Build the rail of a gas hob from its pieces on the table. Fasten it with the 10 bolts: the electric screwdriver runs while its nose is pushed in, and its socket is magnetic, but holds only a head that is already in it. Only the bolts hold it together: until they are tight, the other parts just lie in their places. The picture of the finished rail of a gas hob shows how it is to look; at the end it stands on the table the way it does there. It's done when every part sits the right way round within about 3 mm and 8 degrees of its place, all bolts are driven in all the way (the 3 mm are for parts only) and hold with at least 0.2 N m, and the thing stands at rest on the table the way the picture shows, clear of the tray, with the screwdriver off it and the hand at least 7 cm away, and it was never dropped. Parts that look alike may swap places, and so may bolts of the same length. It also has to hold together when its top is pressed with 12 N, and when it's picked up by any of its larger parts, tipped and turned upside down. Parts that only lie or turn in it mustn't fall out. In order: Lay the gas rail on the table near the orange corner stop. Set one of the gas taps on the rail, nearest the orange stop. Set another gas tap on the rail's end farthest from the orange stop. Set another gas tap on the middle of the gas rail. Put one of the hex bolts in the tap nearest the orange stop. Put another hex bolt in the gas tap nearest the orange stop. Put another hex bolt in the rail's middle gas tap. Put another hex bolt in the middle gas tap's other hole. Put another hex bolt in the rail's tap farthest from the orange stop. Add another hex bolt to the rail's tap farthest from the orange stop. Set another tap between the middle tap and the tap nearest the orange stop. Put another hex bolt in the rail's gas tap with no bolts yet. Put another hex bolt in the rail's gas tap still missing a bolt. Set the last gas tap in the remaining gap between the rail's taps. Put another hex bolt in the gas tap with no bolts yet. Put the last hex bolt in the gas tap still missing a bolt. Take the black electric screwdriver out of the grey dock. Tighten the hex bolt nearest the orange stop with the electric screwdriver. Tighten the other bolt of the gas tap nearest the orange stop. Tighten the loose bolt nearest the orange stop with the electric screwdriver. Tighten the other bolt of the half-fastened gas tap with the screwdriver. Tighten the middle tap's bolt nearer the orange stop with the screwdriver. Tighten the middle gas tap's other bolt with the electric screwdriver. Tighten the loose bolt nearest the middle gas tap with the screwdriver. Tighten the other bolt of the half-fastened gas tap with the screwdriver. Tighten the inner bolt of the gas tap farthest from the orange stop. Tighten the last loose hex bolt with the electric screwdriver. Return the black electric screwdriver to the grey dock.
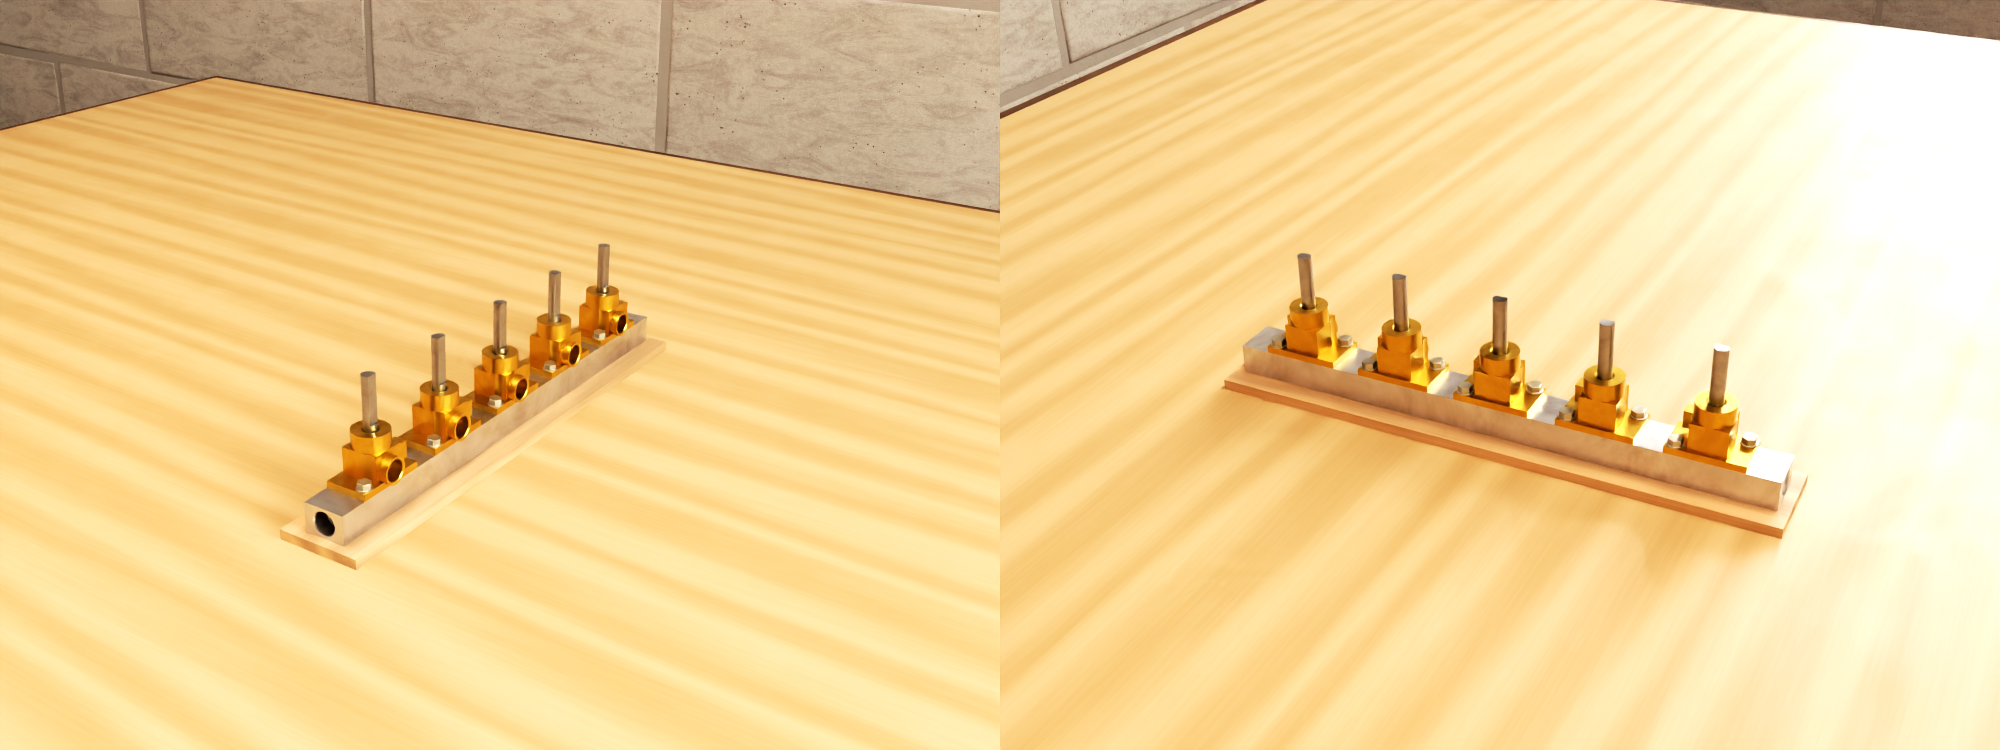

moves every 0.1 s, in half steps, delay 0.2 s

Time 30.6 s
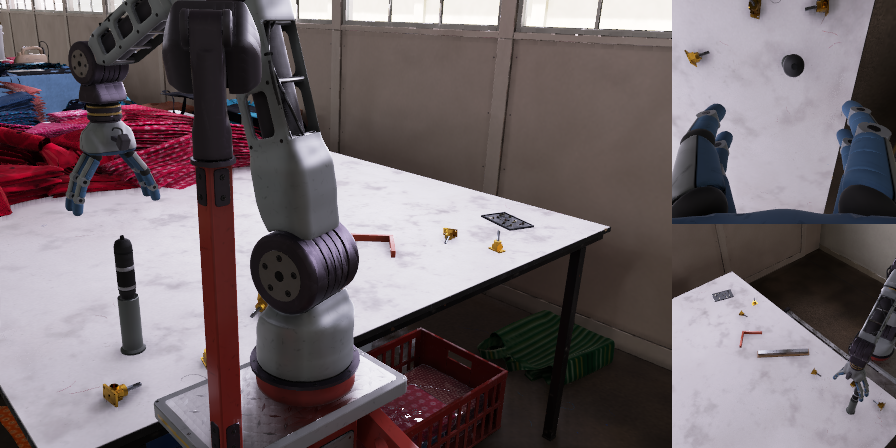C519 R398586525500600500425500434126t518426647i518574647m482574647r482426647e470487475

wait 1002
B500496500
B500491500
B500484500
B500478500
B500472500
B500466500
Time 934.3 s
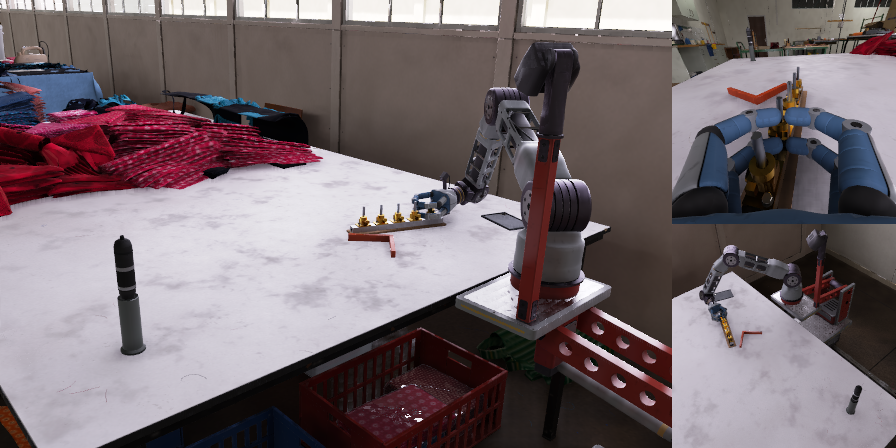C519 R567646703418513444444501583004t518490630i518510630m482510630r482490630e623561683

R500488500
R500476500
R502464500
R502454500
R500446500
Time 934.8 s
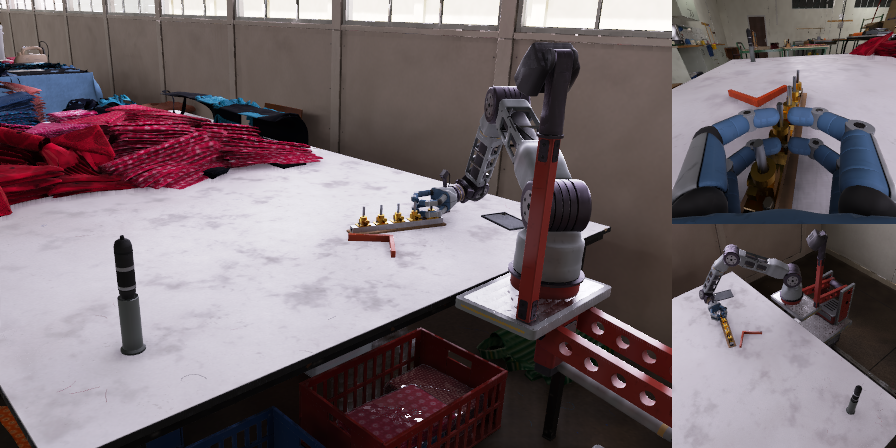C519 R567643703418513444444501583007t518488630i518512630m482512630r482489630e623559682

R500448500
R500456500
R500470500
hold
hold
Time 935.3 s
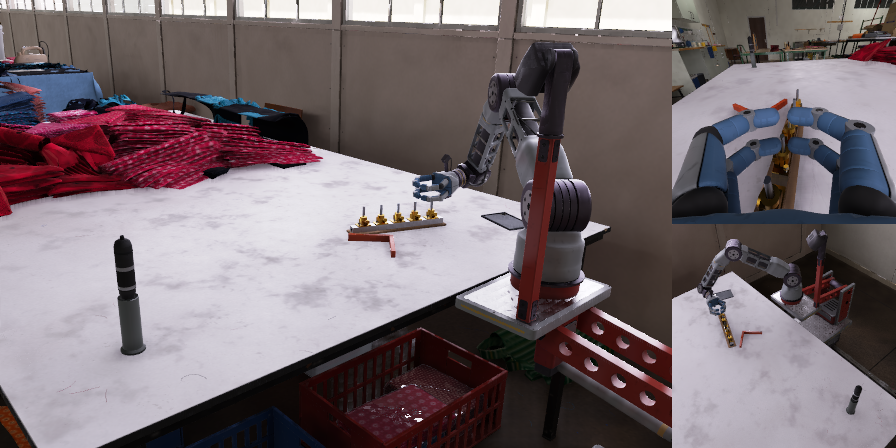C519 R567630703418513444444501583007t518488630i518512631m482512630r482489630e623550677

R500500500
hold
hold
hold
hold
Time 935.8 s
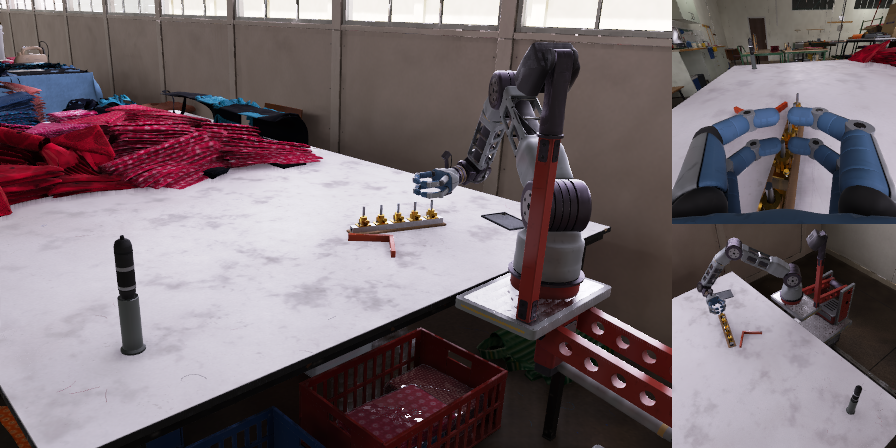C519 R567628703418513444444501583007t518488630i518512631m482512630r482489630e623549676

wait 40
R506500502500500498500t500498500i500502500m500502500r500497500
R522498503504500494500
R542496507508500488500i500502500m500502500
R564494512510500480500
R578492516515502472500t500499501
R592492518521502461500
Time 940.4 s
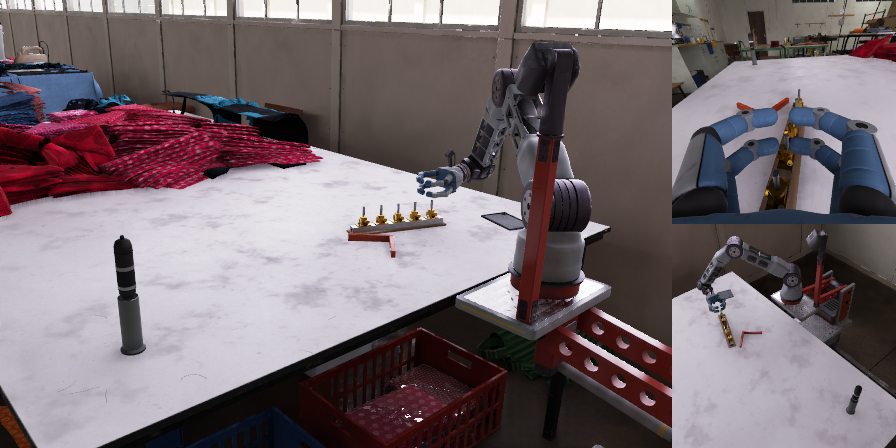C519 R572628704419518445444501583011t518487630i518513631m482513630r482486630e626547675

R602492518525502451500
R607494519529502445500
R605492519531504443500
R603494522533506441500
R603496522533506441500
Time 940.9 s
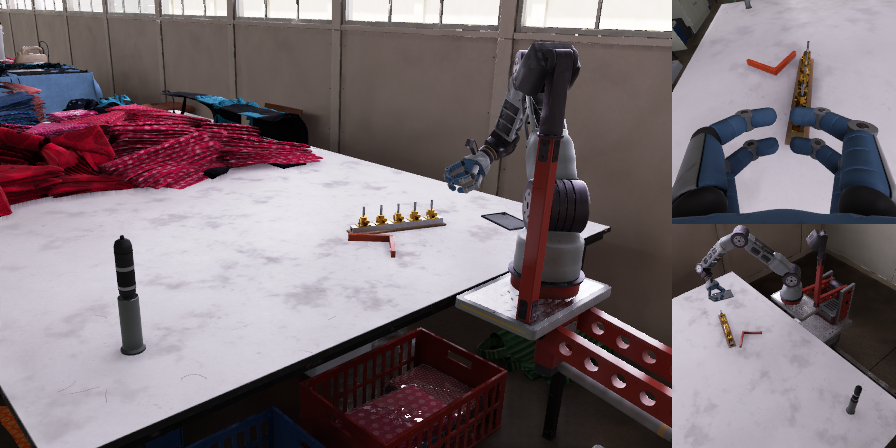C519 R598627709432557454447505585012t518486631i518514631m482514630r482486630e635533665

R603498520533506443500
R602500518533506445500
R602500518531506449500
R600500518527506455500
R592498518523504463500
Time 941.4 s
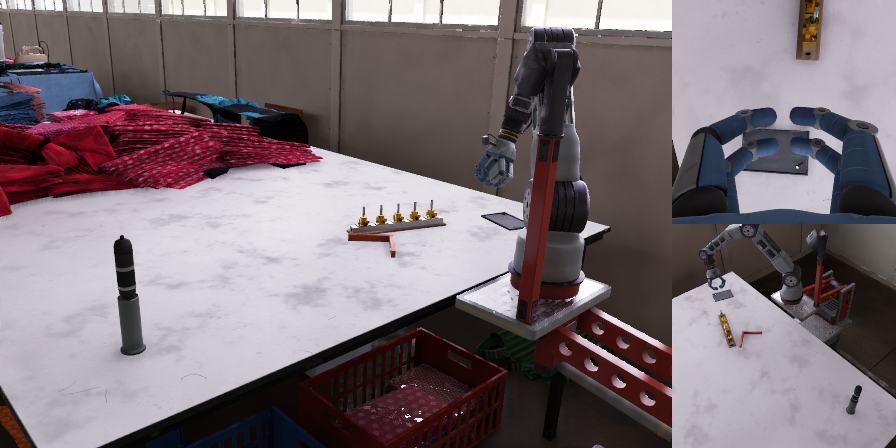C519 R627628715469593480455505589012t518486631i518514631m482514630r482486630e637519649

R578498516517502472500
R560498513512502480500
R544500509508502486500
R522500503
hold
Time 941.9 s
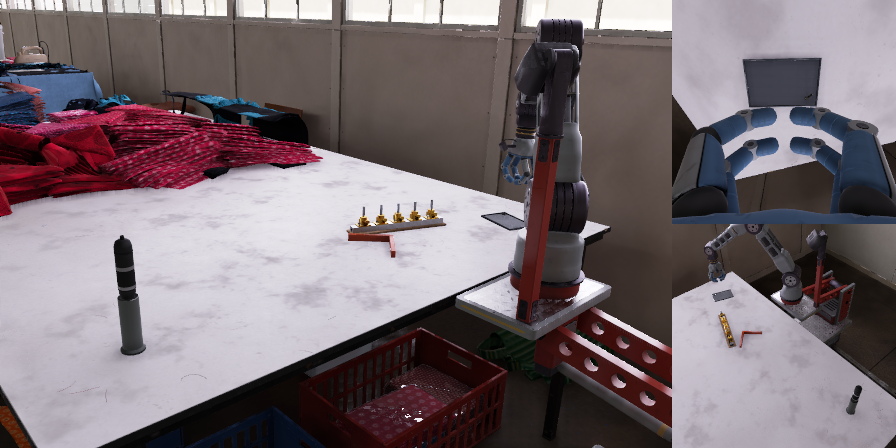C519 R650627720497600498460500592012t518486631i518514631m482514630r482486630e639515642

hold
hold
hold
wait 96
R496506502500492500500
R492514502500476500500
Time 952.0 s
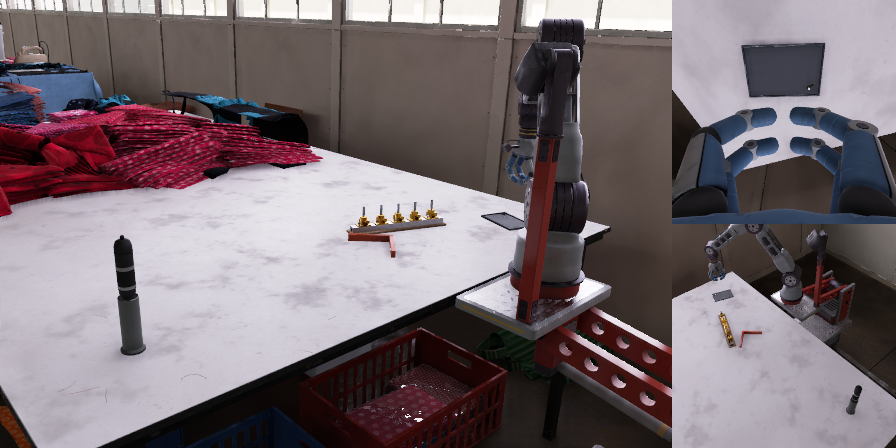C519 R653627721500600500460500592012t518486631i518514631m482514630r482486630e640514642

R488522504500460500500
R488526504500448498500
R488530504498434498500
R490528504498422498500
R492528506498416500500
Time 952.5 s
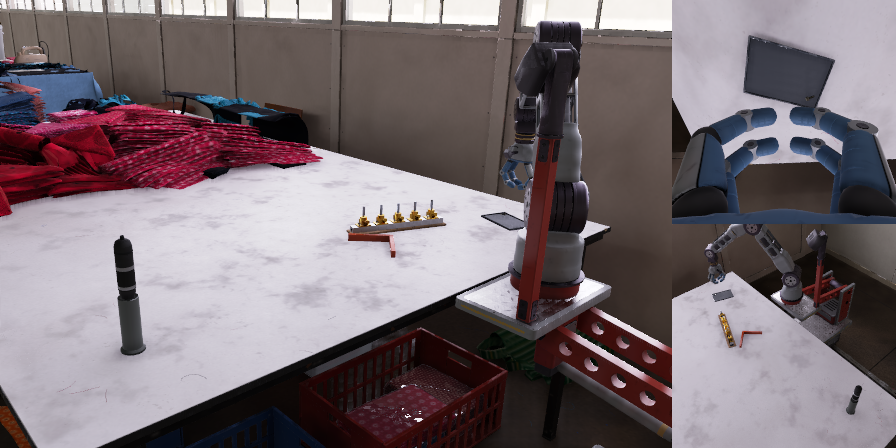C519 R651632722501600500432501574012t518486631i518514631m482514630r482486630e639516644

R494528506498414500500
R494528508498414500500
R494528508498412500500
R494530512496412500500
R496530514496414498500
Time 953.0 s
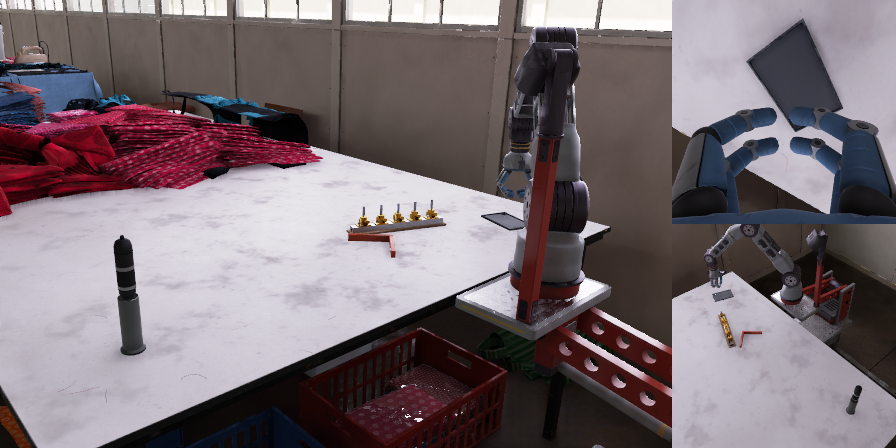C519 R649640724502600498400502504012t518486631i518514631m482514630r482486630e638519649

R496532514496416500500
R496532514498422500500
R498532510498434500500
R500530508498448500500
R502526504498466500500
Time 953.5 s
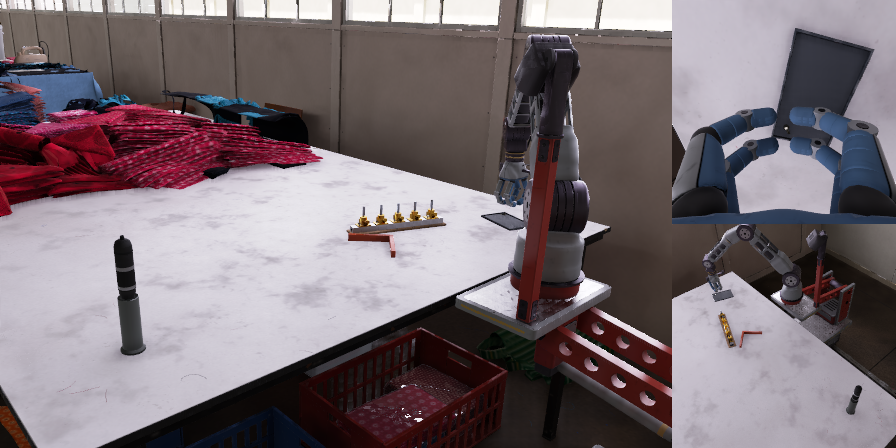C519 R648648727504600497425501434012t518486631i518514631m482514630r482486630e638525656

R500520502498480500500
R500512500
R500510502500498500500
R500506500
R500504500
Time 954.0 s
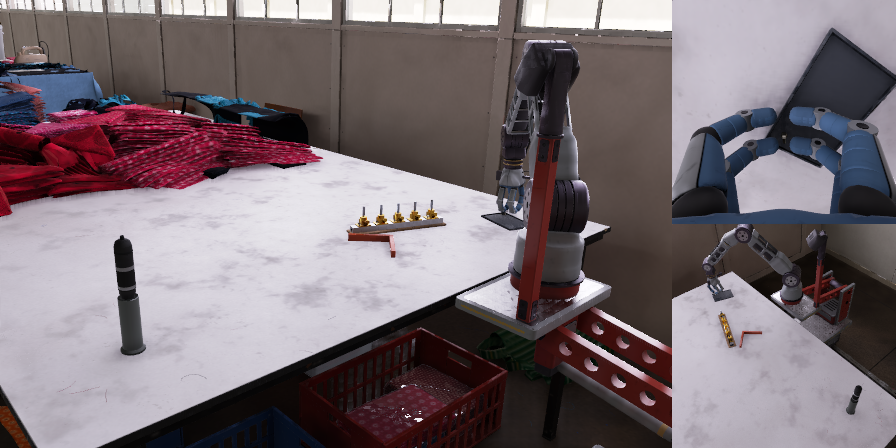C519 R648654728505600496442500418012t518486631i518514631m482514630r482486630e638528660

R500502500
hold
hold
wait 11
R500504500
R500510500500498500500
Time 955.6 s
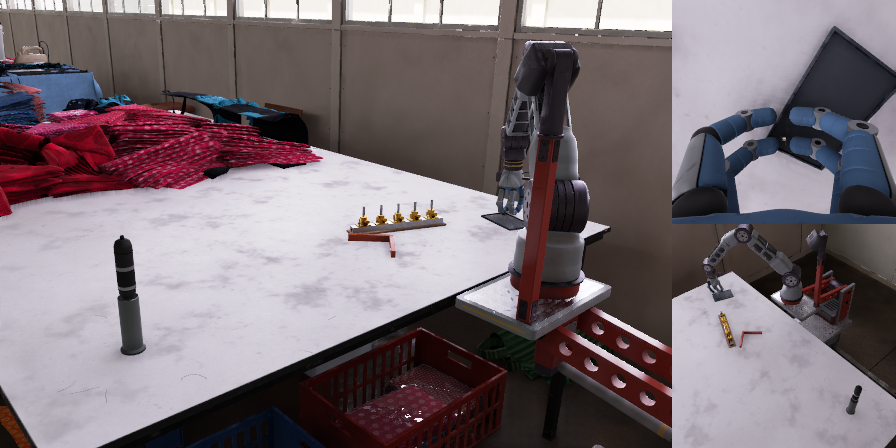C519 R648655728505600496442500418012t518486631i518514631m482514630r482486630e638529660

R500512500
R500510500500498500500
R500506500
hold
hold
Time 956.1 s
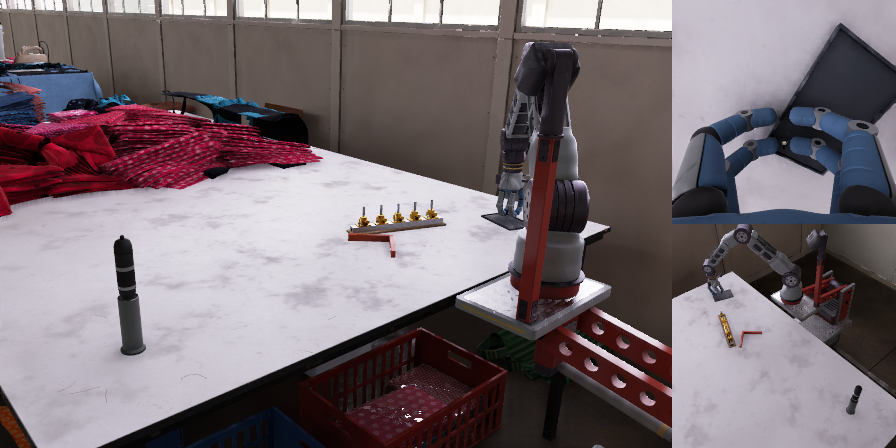C519 R648657728505600497443500418012t518486631i518514631m482514630r482486630e638530661

hold
hold
hold
hold
hold
hold
R502502500
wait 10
Rt500504500i500496500m500497500r500503500
Rt500506500i500495500m500495500r500505500
Ri500495500
Rt500504500i500495500m500495500r500505500
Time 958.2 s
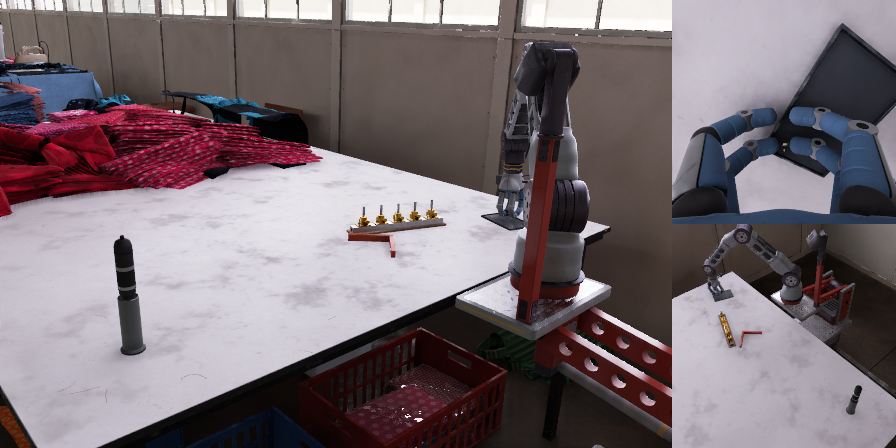C519 R648657728505600497443500418011t518486631i518513631m482513630r482486630e638530661

Rt500504500i500495500m500495500r500505500
Rt500504500i500495500m500500499r500499500
R500498500t500500499i500499499m500498498r500502498
R500492500i500499498m500497497r500503497
R500482500m500497499r500503498
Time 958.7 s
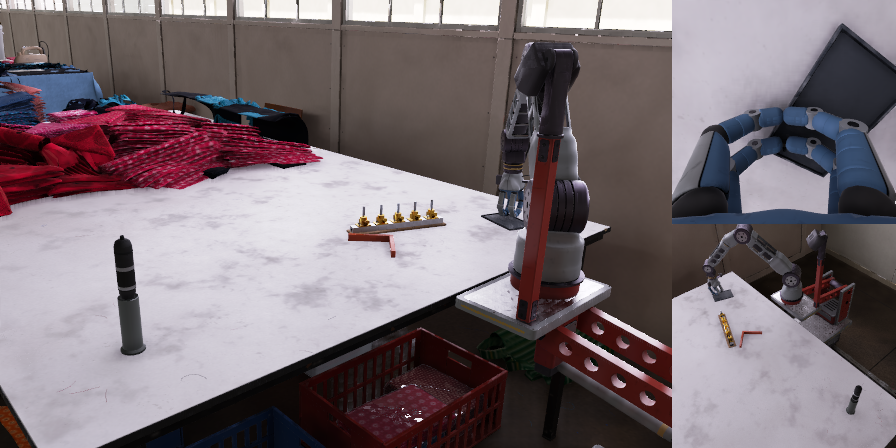C519 R648657728505600497443500418000t518493631i518507631m482509632r482490632e638530661

R500476500
R500480500r500503499
hold
hold
hold
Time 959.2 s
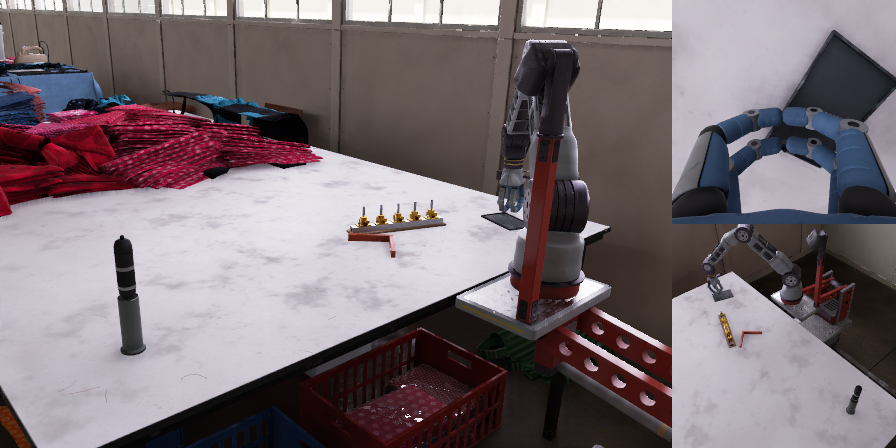C519 R648653728505600497443500418000t518492630i518506630m482510631r482490631e638528659

hold
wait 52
R494498498500498498500
R478492493500494496500
R462486485502490492500
R449480479502484486500
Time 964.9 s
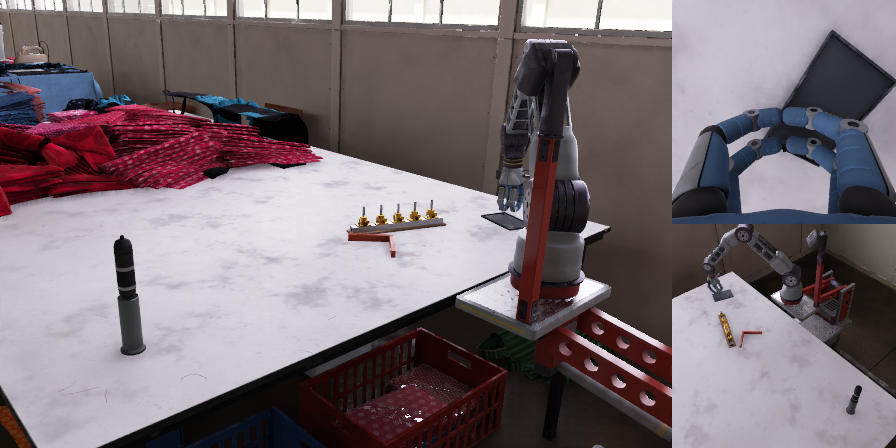C519 R647653728506600497444500417000t518492630i518506630m482510631r482490631e638528659

R439476477500480482500
R435478478499476478500
R435476478499474476500
R435476480499472474500
R437476480499472474500
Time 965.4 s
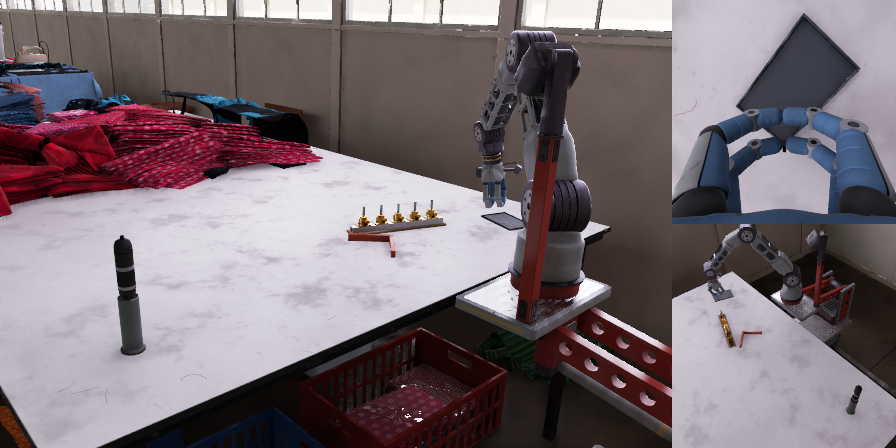C519 R633647723521598500460508409000t518492630i518506630m482510631r482490631e626522654

R440480481499472476500
R442478481499472476500
R442480481501474474500
R442480481501474474500
R444480481503474474500
